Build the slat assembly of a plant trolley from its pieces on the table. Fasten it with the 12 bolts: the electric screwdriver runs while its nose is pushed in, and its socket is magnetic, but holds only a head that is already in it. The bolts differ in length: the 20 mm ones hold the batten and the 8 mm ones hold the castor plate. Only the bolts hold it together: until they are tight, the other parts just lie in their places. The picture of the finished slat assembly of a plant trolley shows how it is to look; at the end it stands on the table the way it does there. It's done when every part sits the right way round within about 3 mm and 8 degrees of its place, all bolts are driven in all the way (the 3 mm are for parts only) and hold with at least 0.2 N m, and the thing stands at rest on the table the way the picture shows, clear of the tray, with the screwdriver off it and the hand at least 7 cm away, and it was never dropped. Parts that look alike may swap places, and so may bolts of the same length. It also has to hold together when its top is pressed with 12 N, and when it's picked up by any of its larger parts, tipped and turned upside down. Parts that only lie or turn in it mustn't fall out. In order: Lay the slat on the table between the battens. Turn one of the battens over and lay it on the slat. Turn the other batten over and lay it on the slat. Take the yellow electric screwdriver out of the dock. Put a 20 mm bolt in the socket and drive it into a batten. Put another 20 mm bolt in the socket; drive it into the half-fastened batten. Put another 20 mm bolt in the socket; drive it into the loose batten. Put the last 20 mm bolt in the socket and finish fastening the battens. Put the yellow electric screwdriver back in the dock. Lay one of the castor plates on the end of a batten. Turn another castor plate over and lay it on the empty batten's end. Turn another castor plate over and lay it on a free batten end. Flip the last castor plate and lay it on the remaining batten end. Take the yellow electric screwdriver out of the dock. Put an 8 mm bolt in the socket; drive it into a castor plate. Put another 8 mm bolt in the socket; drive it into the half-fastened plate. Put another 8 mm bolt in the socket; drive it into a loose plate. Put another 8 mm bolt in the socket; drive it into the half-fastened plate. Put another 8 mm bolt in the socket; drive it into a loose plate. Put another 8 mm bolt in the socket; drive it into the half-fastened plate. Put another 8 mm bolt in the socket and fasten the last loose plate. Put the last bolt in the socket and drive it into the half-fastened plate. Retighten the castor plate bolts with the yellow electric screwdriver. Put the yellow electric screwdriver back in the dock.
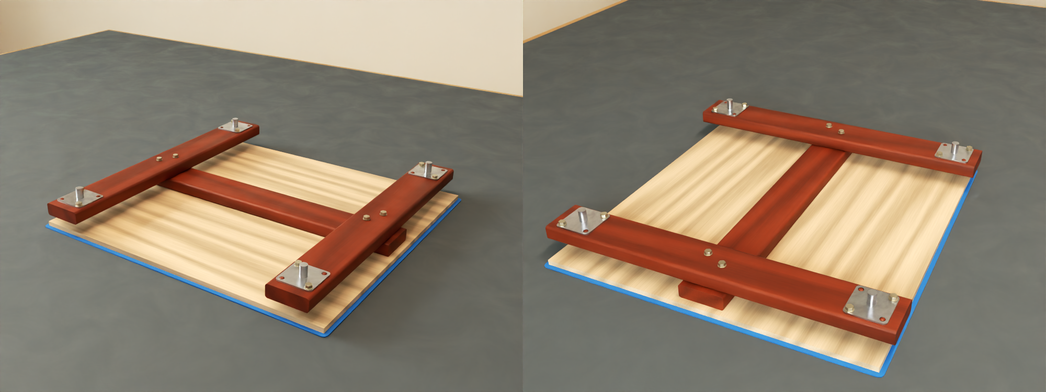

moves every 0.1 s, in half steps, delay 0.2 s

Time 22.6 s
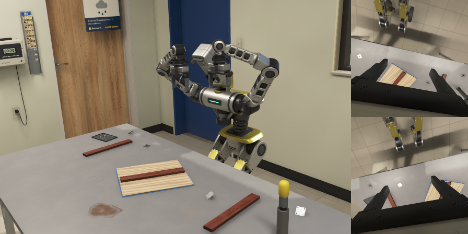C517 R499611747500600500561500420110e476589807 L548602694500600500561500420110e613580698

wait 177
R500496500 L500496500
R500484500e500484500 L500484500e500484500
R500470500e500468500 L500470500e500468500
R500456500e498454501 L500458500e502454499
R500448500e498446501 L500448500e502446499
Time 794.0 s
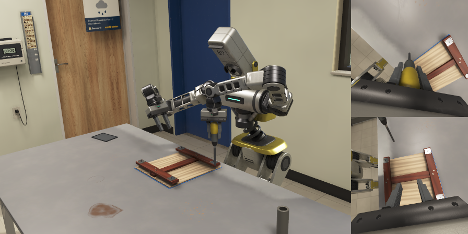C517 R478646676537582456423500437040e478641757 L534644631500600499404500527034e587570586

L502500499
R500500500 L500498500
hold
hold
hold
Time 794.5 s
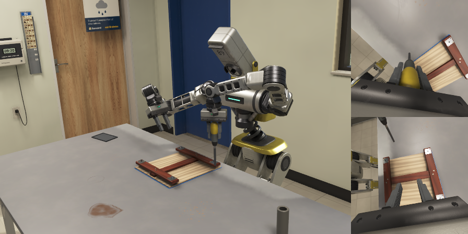C517 R478646676537582456423500437040e478641757 L534644631500600499404500527034e587570586

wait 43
L502498496
L507496485
L513494471
L524492448
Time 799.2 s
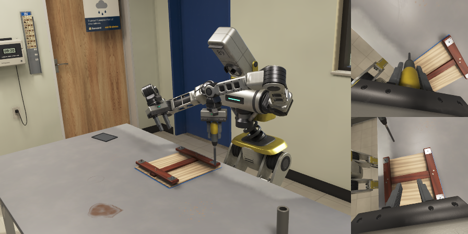C517 R478646676537582456422500437040e478641757 L534643631500600499404500527034e587570586

L531488428500498500500
L538484413
L539482407
L540482409
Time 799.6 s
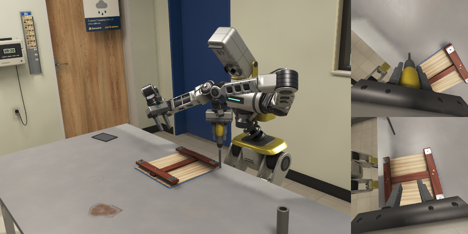C517 R478646676537582456422500437040e478641757 L539642618500600499404500527034e597573581

L540484409499498498500e578526488
L542484408
L542484408
L542484408498498501500
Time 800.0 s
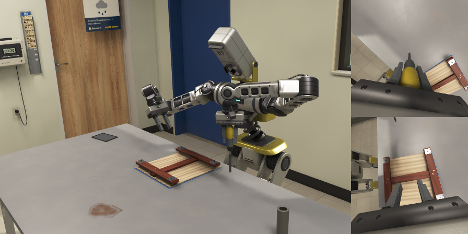C517 R478646676537582456422500437040e478641757 L548638598500600499403500526034e615579576

L541484406
L542484408e546522501
L542486408499498498500
L541486406
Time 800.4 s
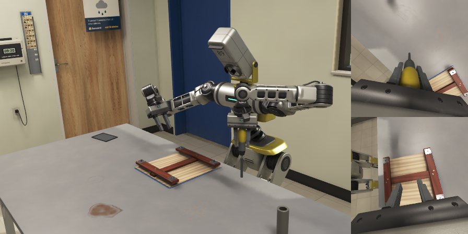C517 R478646676537582456422500437040e478641757 L557635579499600499403499525034e628587575

L542486408
L542482408500498500500
L540480409
L539480407e501496502
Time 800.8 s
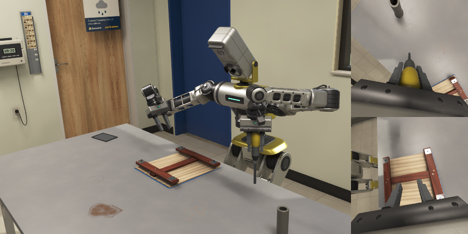C517 R478646676537582456422500437040e478641757 L566633559500600499403500524034e635591576

L539480405497498500500
L538480406
L537482409
L536484414
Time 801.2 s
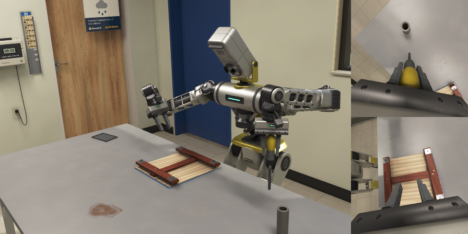C517 R478646676537582456422500437040e478641757 L575629539499600499403500523034e636591576

L535486425
L524490445497498500500
L513492466
L501494484
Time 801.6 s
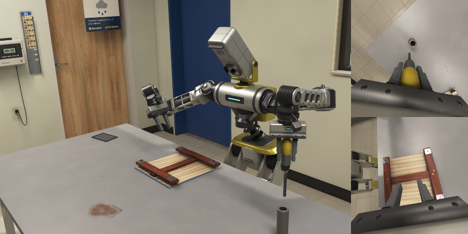C517 R478646676537582456422500437040e478641757 L583627522500600499403500522034e631590575

hold
hold
hold
hold
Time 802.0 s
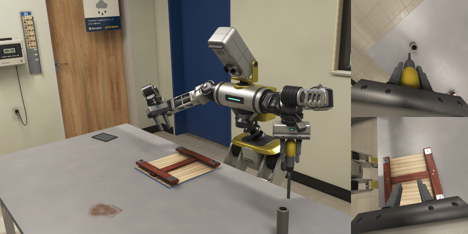C517 R478646676537582456422500437040e478641757 L584626519500600498402500522034e628589574

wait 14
L500498500
L494502495
L486508488
L476514480
L471518474
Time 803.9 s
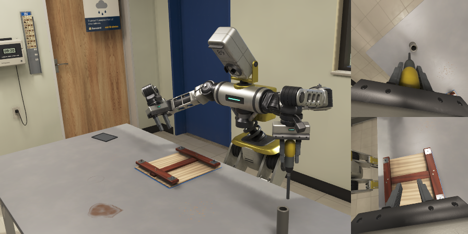C517 R478646676537582456422500437040e478641757 L583627518500600498402500522034e627589574

L478522479
L489526488
L498526497
L502528499
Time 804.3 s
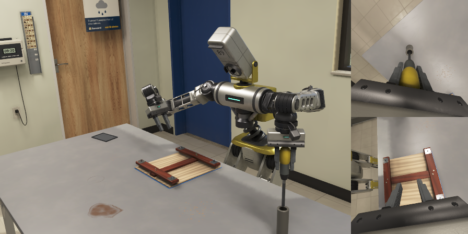C517 R478646676537582456422501437040e478641757 L578631514500600498402500522034e620590573

L500532500e507506500
L500540500
L500550500
L501562502
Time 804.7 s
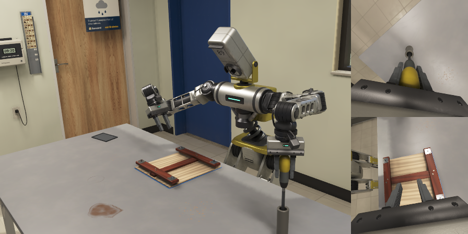C517 R478646676537582456422500437040e478641757 L578637513500600498402500522034e620592572

L501564502
L501560502
L500548500
L500534500
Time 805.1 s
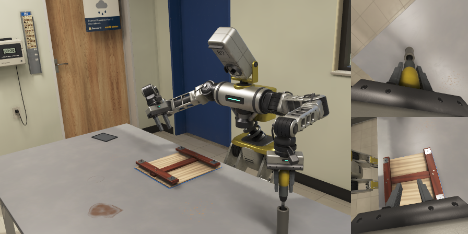C517 R478646676537582456422500437040e478641757 L578651514500600498402500522034e623596571

L500520500
L500514500
L500508500
L500504503
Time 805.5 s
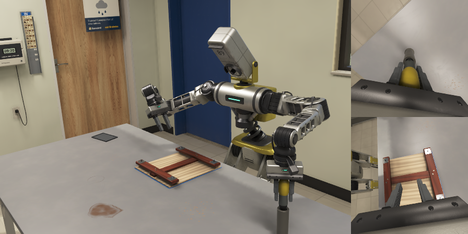C517 R478646676537582456422500437040e478641757 L578658513500600498402500522034e623599571

hold
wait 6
L501502504503500500524
hold
hold
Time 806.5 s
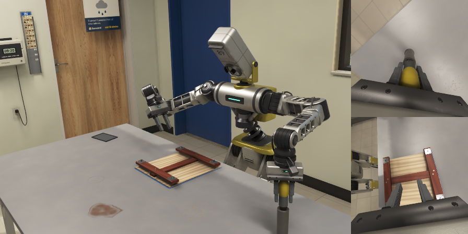C517 R478646676537582456422500437040e478641757 L578659513500600497402500522034e623599571

hold
hold
L500492500
L499480498
L499462498
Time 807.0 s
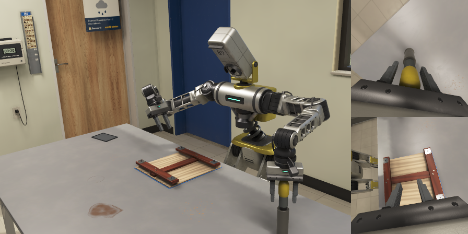C517 R478646676537582456422500437040e478641757 L578659514499600498402500522058e623599571

L499446498
L500436500
L500434500
L500434500
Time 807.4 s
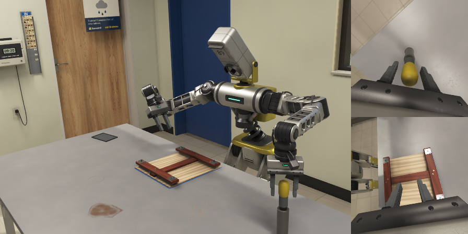C517 R478646676537582456422500437040e478641757 L578654513499600498402500521058e623597571

L500436500e485470506
L498450501
L498466501
L499484498
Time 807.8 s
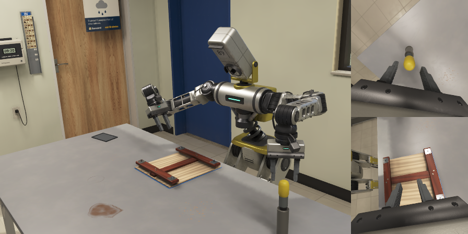C517 R478646676537582456422500437040e478641757 L578638513499600498402500522058e620592572

hold
hold
hold
hold
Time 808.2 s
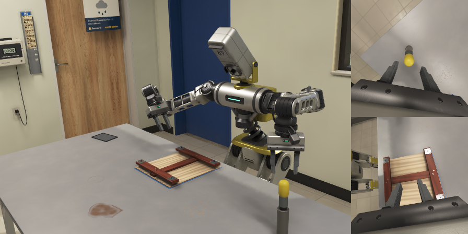C517 R478646676537582456422500437040e478641757 L577633513499600498402500522058e619590572

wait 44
R500500500500500500505
R499494506
R498486514e500480517
R496472528
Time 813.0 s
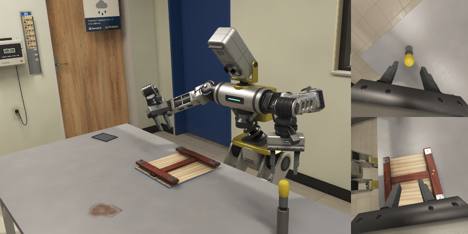C517 R478646676537582456423500437045e478641757 L578634513499600498402500522058e619590572

R494458539500500500507e502450540
R492446550
R490442557500500500505
R491446556e511450542
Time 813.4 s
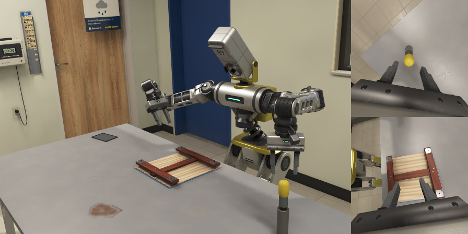C517 R477639682536582456422500437052e478634762 L577633513499600498402500522058e619590572

R492452547e512450541
R495464534
R497478520
R499490508 L500500500
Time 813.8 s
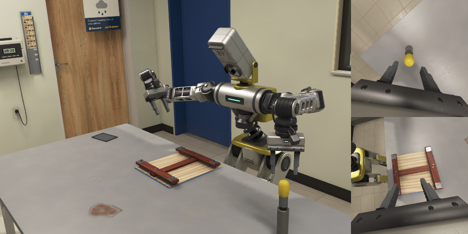C517 R475628693536582455422500437057e480624772 L578634513499600498402500522058e619590572

R500496503500500500504
hold
R500502500500500500497
hold
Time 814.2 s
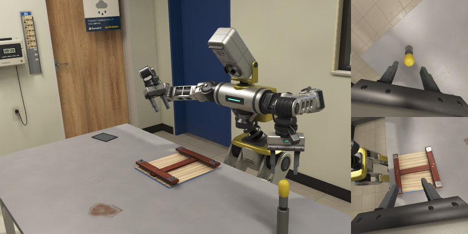C517 R475626695536582455422500437061e481622773 L578633513499600498402500522058e619590573

hold
hold
hold
hold
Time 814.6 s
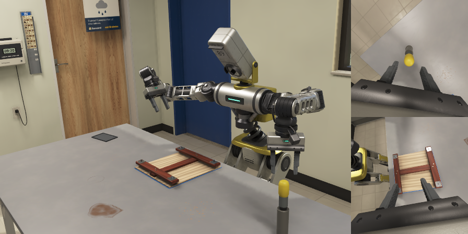C517 R475626695537582455422500437058e481622773 L578633513499600498402500522058e619590573

hold
hold
hold
hold
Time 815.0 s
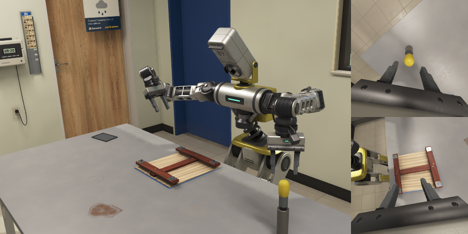C517 R475626695537582455422500437058e481622773 L578633513499600498402500522058e619590573

hold
hold
hold
hold
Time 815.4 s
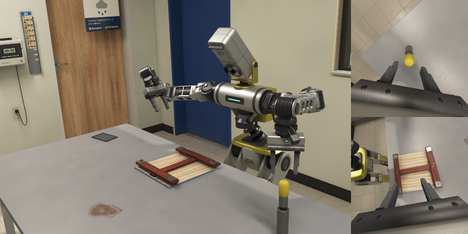C517 R475626695537582455422500437058e481622773 L578633513499600498402500522058e619590573

done
